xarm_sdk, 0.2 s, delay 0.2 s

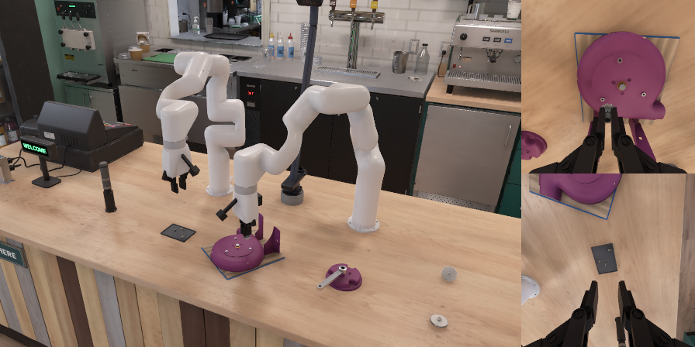R 454 -263 234, 0 0 -100, 96 -26 0, 28. L 458 8 128, 0 0 -100, -52 -85 0, 8. Camera 1584 590 962, -81 -38 -44, -43 90 0
right.set_servo_cartesian([453.7, -262.7, 233.8, -179.9, -0.2, 74.8])
right.set_gripper_position(267)
left.set_servo_cartesian([458.3, 7.7, 128.5, 179.9, -0.1, -31.3])
left.set_gripper_position(74)

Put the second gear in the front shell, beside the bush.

right.set_servo_cartesian([453.8, -262.7, 233.9, -179.9, -0.3, 74.8])
left.set_servo_cartesian([441.6, -16.4, 102.3, 180.0, -0.2, -25.6])
left.set_gripper_position(1)
